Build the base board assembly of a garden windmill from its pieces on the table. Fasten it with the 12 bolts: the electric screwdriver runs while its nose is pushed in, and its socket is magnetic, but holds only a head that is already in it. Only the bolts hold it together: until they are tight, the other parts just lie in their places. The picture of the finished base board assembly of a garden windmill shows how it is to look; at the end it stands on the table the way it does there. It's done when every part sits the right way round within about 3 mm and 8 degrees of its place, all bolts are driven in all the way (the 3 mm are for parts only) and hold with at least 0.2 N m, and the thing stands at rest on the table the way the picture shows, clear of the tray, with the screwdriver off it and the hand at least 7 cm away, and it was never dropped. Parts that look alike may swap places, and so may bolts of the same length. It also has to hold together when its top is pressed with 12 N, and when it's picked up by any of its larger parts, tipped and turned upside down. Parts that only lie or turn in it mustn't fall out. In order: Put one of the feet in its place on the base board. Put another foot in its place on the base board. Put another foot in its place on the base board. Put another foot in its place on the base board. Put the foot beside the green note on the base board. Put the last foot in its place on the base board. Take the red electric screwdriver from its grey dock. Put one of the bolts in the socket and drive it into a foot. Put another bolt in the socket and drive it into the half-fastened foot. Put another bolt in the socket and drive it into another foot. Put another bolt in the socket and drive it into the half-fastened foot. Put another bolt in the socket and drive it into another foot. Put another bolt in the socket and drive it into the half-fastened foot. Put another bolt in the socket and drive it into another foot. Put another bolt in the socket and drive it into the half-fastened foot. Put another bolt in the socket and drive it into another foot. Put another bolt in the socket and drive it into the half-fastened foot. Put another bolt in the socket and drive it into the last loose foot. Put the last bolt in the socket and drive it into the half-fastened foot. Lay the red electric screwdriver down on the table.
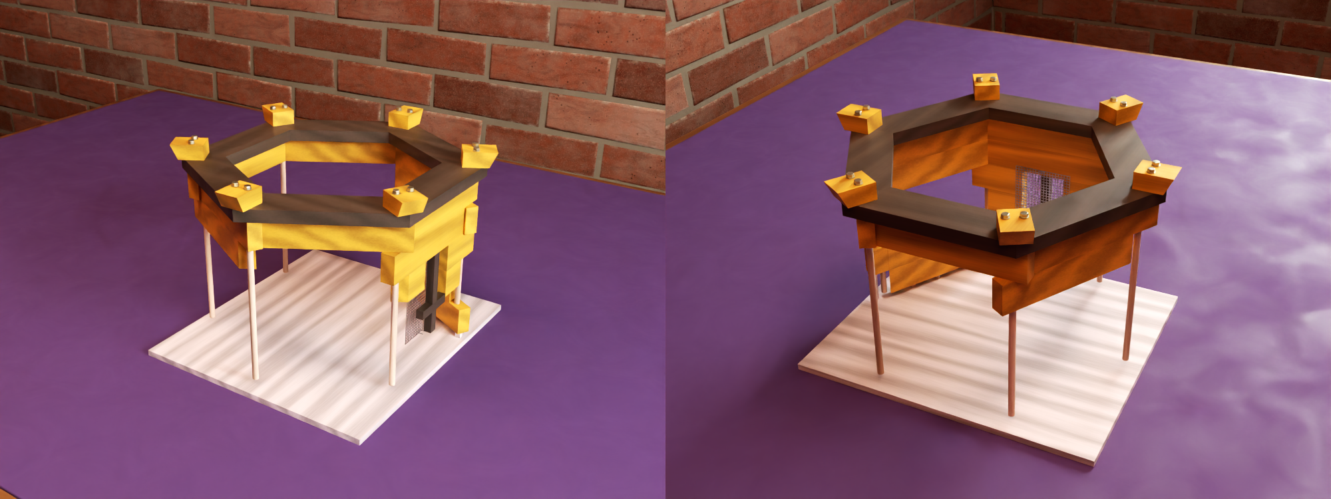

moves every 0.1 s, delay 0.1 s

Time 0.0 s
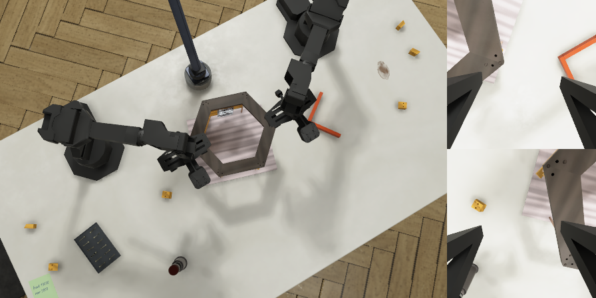C579 R475795295498600501586501550066 L549795329500600502587499549066

R500494500500500498500 L500492501498500501500
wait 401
R496492493499503497500 L507492498496503500500
R489490482499507497500 L517492495494507500500
R478488468499514496500 L533496489493512499500
R466487455499520496500 L548500485492517497482
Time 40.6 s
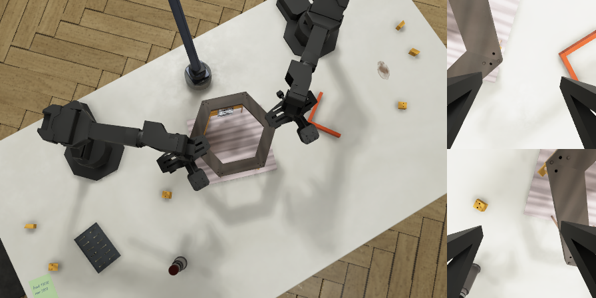C579 R474795293498600501588501548066 L551796328501600501590499544066

R458487449498525496500 L559505484492521496500
R453490448498527497500 L564510485493524494500
R449491451498528497500 L566510487494525493500
R445493455499528498500 L567508490495526492500
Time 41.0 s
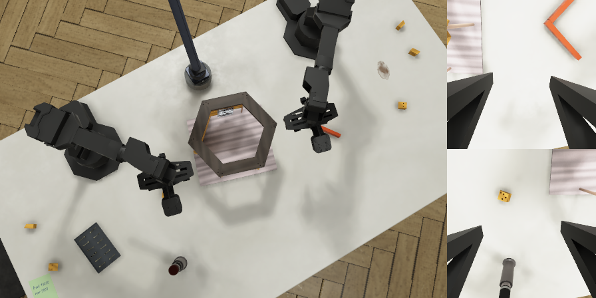C579 R461794277500600500597500522066 L568802322506600495598495519048

R440493460499529498500 L567506493496526492500
R437494466498530498500 L567505496496526491500
R435495473498531498500 L567505499497527490500
R435497480498531498500 L567505503498528490500
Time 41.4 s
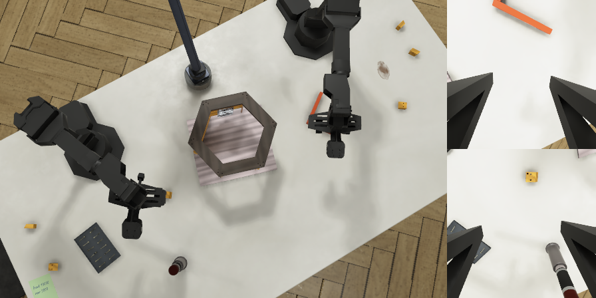C579 R443793264500600500599500490066 L590809319512599492598487488048

R439498486498529498500 L567506507500528489500
R445497490498525498500 L567507511501528489500
R456496494498520498500 L565508516502528489500
R467495496498515499500 L563509519503529488500
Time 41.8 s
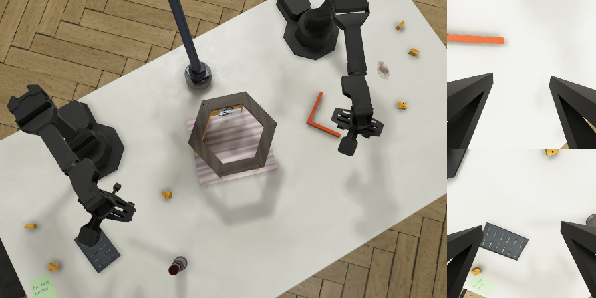C579 R424793259500600499591499459066 L611815321520597491586478455048

R479496499499510499500 L562509524505529488500
R488496500 L561510527506529488500
L560510532507530489500
L560510535508530489500
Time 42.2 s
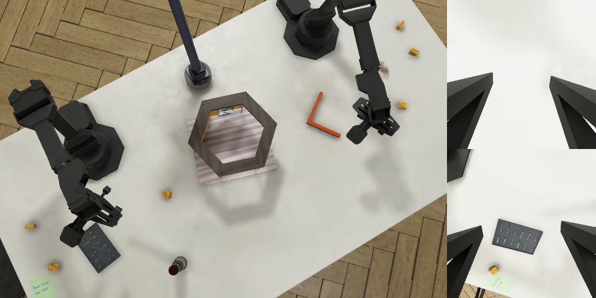C579 R417793258501600499586499450066 L631822329528596492562475426048

L558510538510531489500
L555511539511531489500
L551513541512531489500
L548514541512531490500
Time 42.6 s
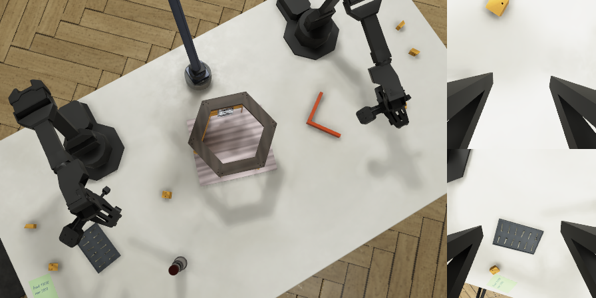C579 R417793257501600499586499450066 L649830341535593494528483405048

L541517539511527492500
L534519535510523494500
L524518527507516496500
L516514516504511497500
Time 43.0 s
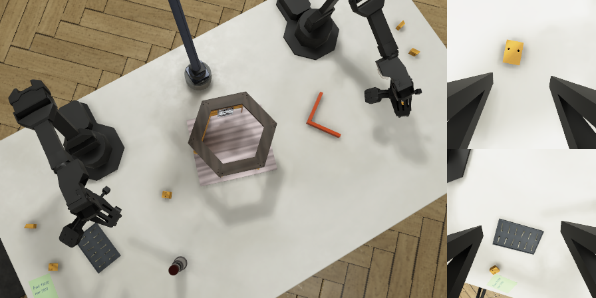C579 R417793258501600499586499450066 L662838354540592496497497400048

L510510507502506498500
hold
hold
L502499500
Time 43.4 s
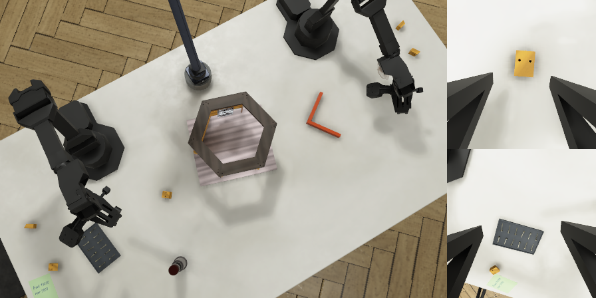C579 R417793258501600499586499450066 L665842356541591496490500401048

hold
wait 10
L503502500
L506509499498501499496
L509517497
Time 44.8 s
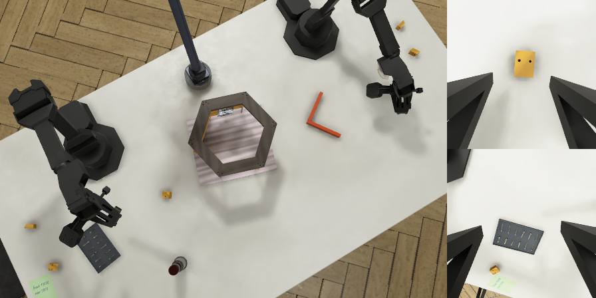C579 R417793258501600499586499450066 L665842356541591496489500401048

L511522496497501499494
L511525496497501499500
L511525497498501499496
L512521497498501499500
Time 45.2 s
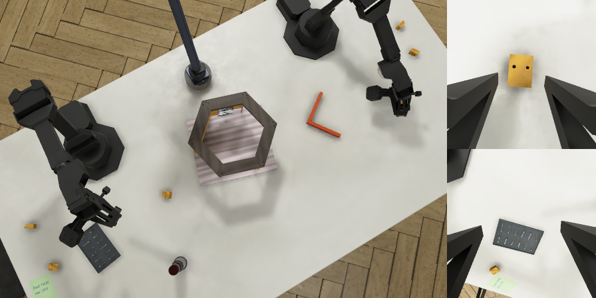C579 R417793258501600499586499450066 L668850355541591493488498401036

L511515497498501498500
L509508496
hold
hold
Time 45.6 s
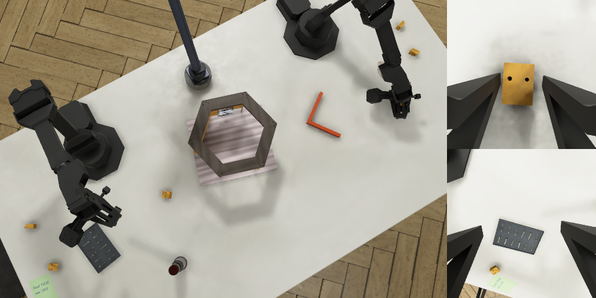C579 R417793258501600499586499449066 L671856355542590492487497401035

L504497498499500499465
hold
hold
L503496497
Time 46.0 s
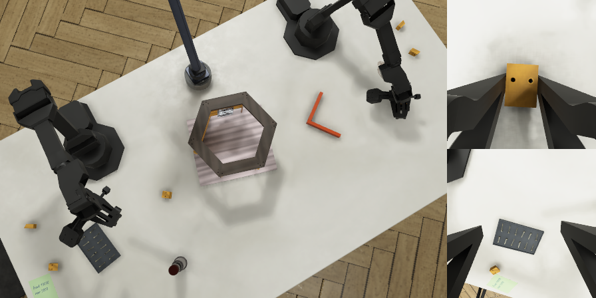C579 R417793258501600499586499449066 L671856355542590492487497401024

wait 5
L503487496
L503473496498500498500
L504464495497500497500
L505458494
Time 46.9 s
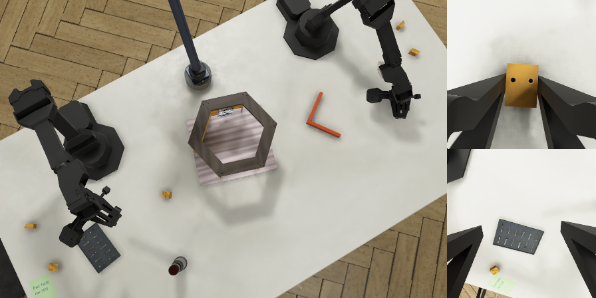C579 R417793258501600499586499449066 L670855355541591493487499401023

L505464494
L504473495
L504480495
hold
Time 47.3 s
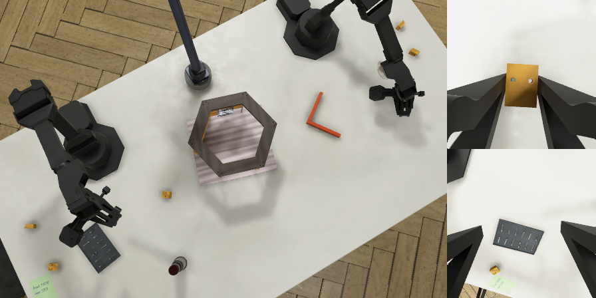C579 R417793258501600499586499449066 L671849355542591492487497401023

hold
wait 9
L503481494496499498500
L500473491494495498500
L495464485490489500500
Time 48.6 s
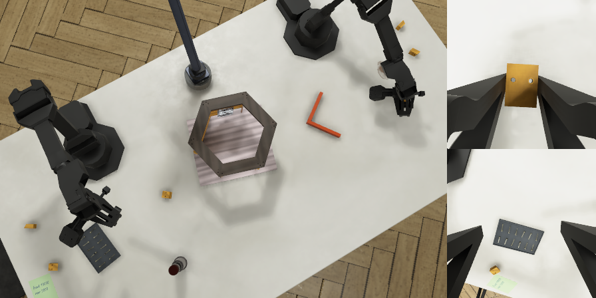C579 R417793258500600499586499449066 L670848355541591492488497401023

L485459475484478503500
L475459466479469506500
L467461460476463509500
L462463458475460510500
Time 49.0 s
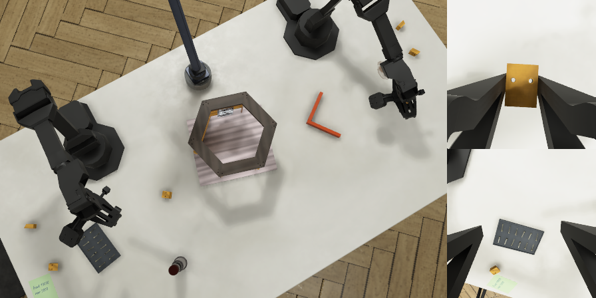C579 R417793258500600499586499449066 L665841349538592490516483403023

L459463459475459512500
L456463460476458513500
L453463462477458515500
L451464464478458516500
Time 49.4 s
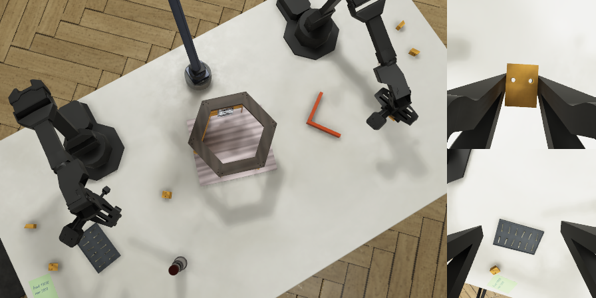C579 R417793258500600499586499449066 L651834337530594485563468429023

L449464467480458518500
L447464470482458519500
L445463473483458520500
L441461475485458521500
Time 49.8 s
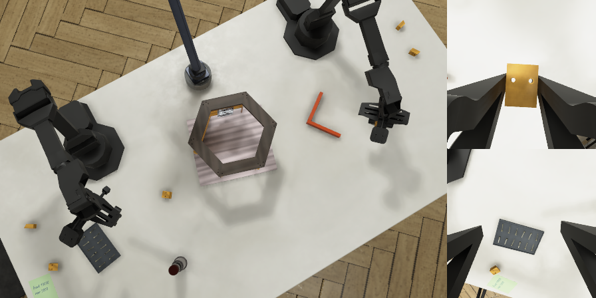C579 R417793258500600499586499449066 L634828328519596480594477476023

L437460476487459522500
L434460478489459523500
L433460481492459524500
L432460485494458524500
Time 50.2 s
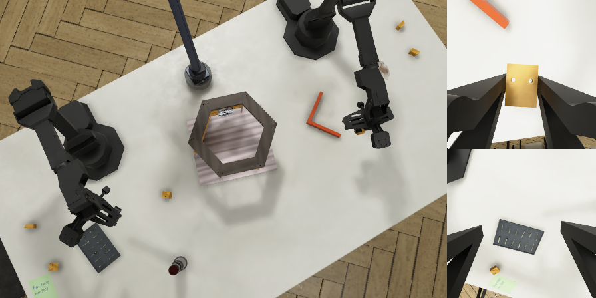C579 R417793258500600499586499449066 L614821322505597476596501527023

L432460489497459525500
L431459493499460525500
L430459498501461524500
L430460502504462524500
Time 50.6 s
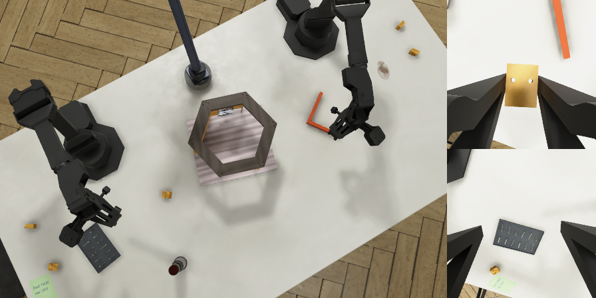C579 R417793258500600499586499449066 L592814319490597477568524570023

L430462506506463524500
L430463510509464523500
L432463513511465522500
L433465515512468521500
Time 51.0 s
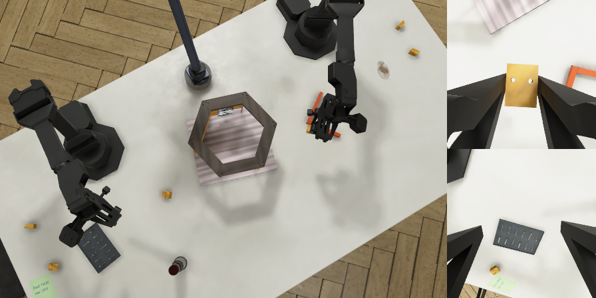C579 R417793258500600499586499449066 L570807321475595481522525594023

L439472514513472518500
L448481511512478514500
L460491508510484510500
L471500504507490507500
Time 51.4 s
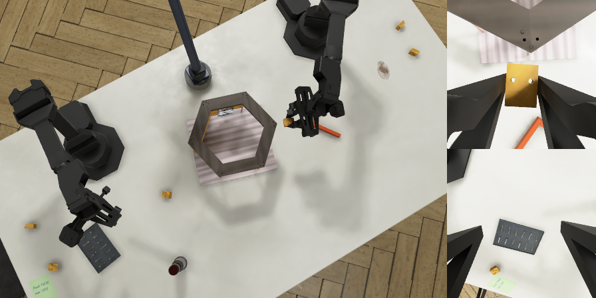C579 R417793258500600499586499449066 L551802325463592487487509599023

L480504501504494504500
L487505499
L491505499
L493504499
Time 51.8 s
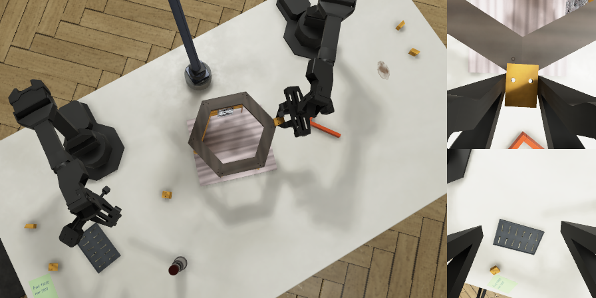C579 R417793258500600499586499449066 L545804326461591490480502598023

L495502500499499501500
L495501500
hold
hold
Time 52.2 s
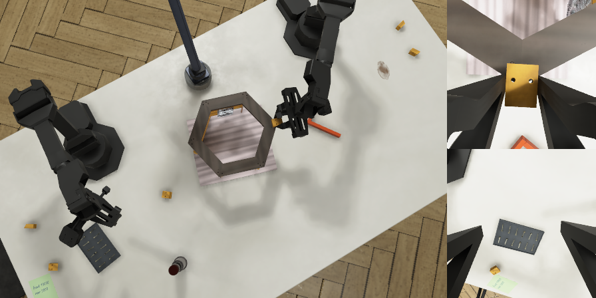C579 R417793258500600499586499449066 L544806326460591489479502598023

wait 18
L496494499
L495494498
L494495497
L494495497
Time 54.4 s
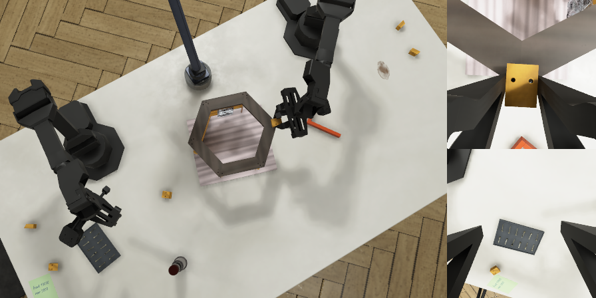C579 R417793258500600499586499449066 L544807326460591490479502598023

hold
L497495497
hold
L497496497
L497497497
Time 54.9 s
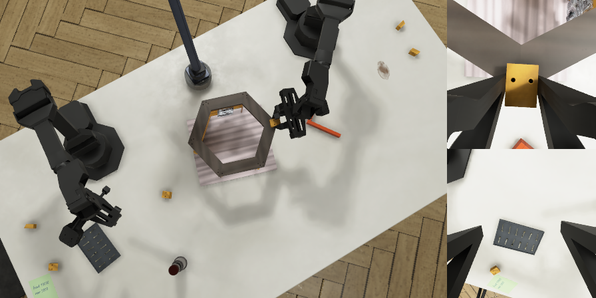C579 R417793258500600499586499449066 L543807326460591490479501598023

hold
L497497498
L498498498
L498499499
L498500499
hold
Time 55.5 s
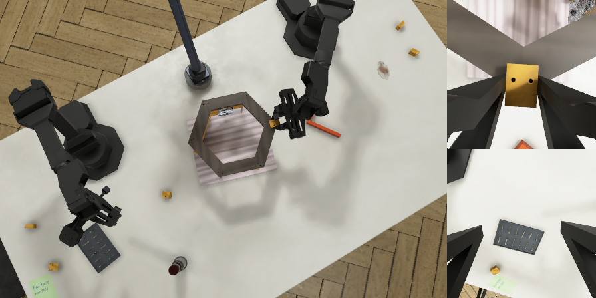C579 R417793258500600499586499449066 L543807325460591489479502598023

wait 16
L498499500499500500514
L498498500499500501513
L497496499
L498495499
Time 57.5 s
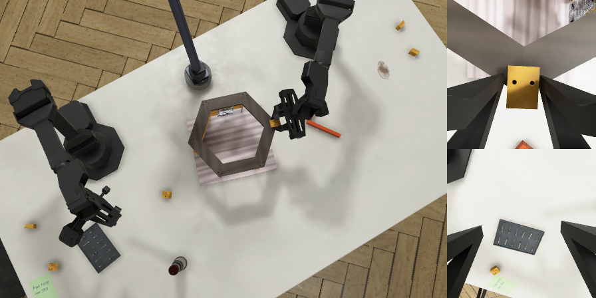C579 R417793258500600499586499449066 L542808325460591489479502598034

L499492499
L503480500497500501500
L507469501496499501500
L510462501495499501500
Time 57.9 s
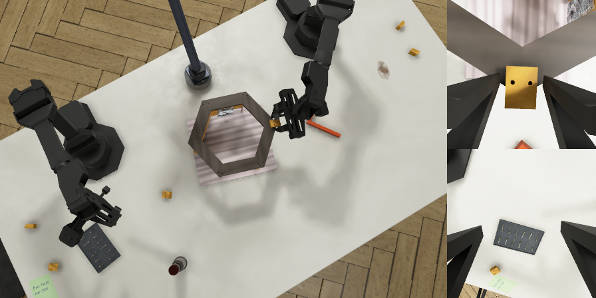C579 R417793258500600499586499449066 L543807326460591490479502598036

L511459501
L509462501
L507469502
hold
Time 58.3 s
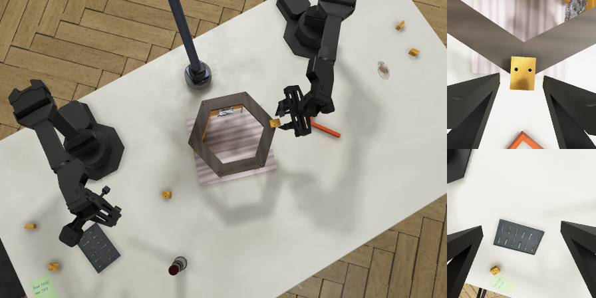C579 R417793258500600499586499449066 L545800326460591489478502598036

L503479501
hold
hold
hold
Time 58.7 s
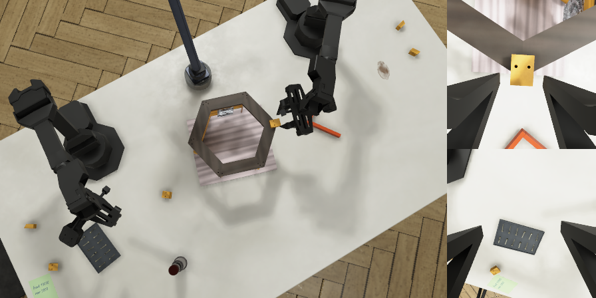C579 R417793258500600499586499449066 L546799326460591489479502598036

hold
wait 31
L503485500496500501500
L509484497496502501500
L518484492496505500500
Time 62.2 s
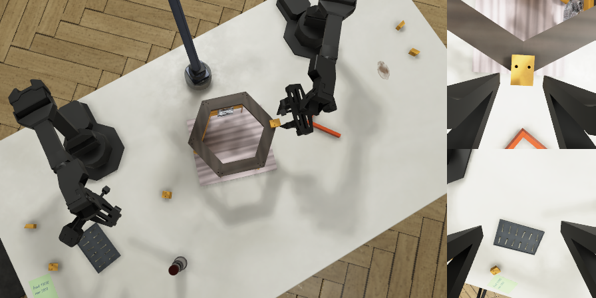C579 R417793258500600499586499449066 L546799326460591489479503598036

L534485487494510499500
L548492483493514498520
L559500481491516498500
L565505482491517498500
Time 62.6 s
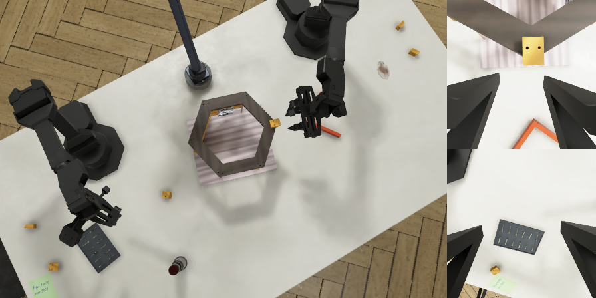C579 R417793258500600499586499449066 L554797323460591489490507599042

L568509484490517498500
L570510486490517498500
L571510489490517499500
L572510493490518499500
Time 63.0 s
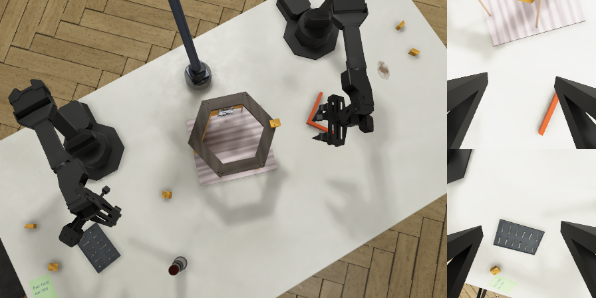C579 R417793258500600499586499449066 L576801318460591489511517598056

L570510498490518499500
L568509503489518500500
L565508507488517500500
L563507511488517500500
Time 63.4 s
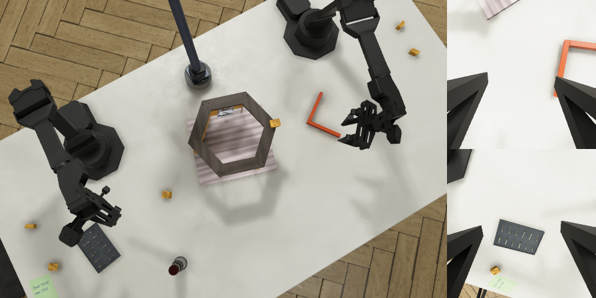C579 R417793258500600499586499449066 L599807317459590489532526591056

L562507515488517500500
L561508518487517500500
L561509521486517500500
L561511523486516499500
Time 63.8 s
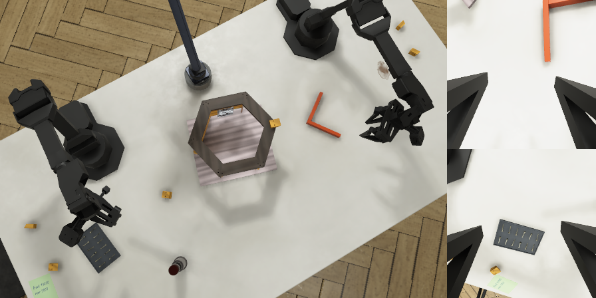C579 R417793258500600499586499449066 L619811321456589486550537578056

L561512526486516499500
L560512529486516499500
L557512532485516499500
L556511535484515499500
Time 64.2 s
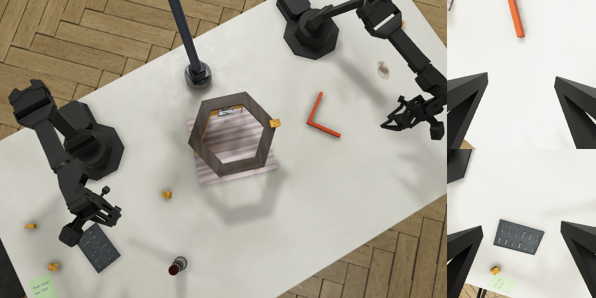C579 R417793258500600499586499449066 L639816330453587482565547560056

L554511539483515498500
L553512543482514497500
L550513546482514497500
L547514548482514497500
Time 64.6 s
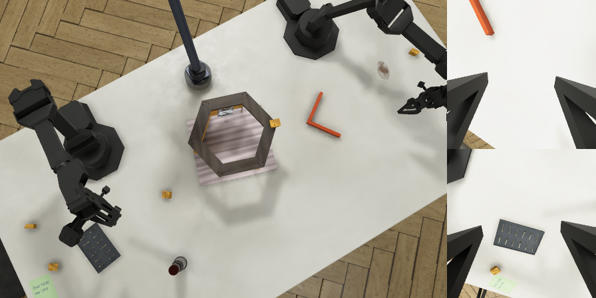C579 R417793258500600499586499449066 L657821342451584475575555536056

L544513550481514496500
L541512552481514495500
L539512554480513494500
L536513556480513493500
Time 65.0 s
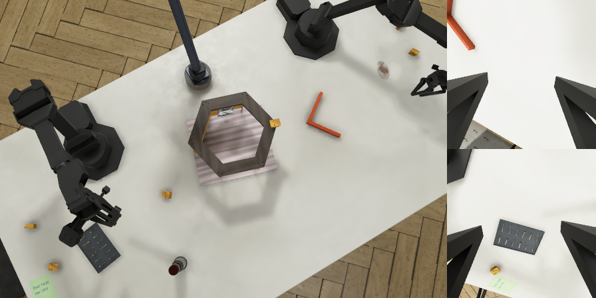C579 R417793258500600499586499449066 L673827358450580467582556510056

L532514558479512492500
L528515560479512492500
L523514562479511491500
L519513564479511490500
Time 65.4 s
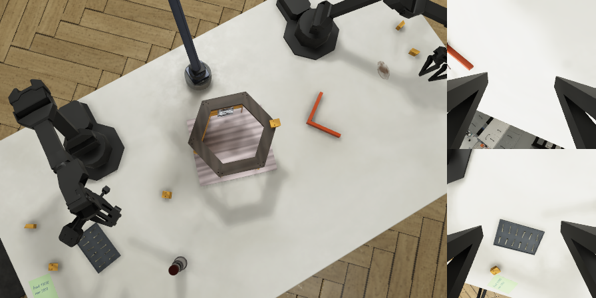C579 R417793258500600499586499449066 L684833376451575457586548485056

L516513565478510487500
L514515564478509486500
L511515562478509485500
L507515557480508484500
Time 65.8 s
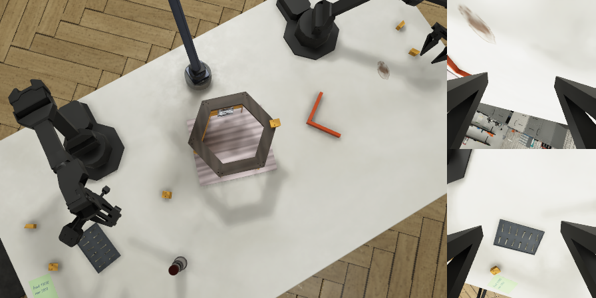C579 R417793258500600499586499449066 L690838397454570445588529463056

L503515549482507484500
L501514537485505485500
L500508519490503488500
L499500504495501491500
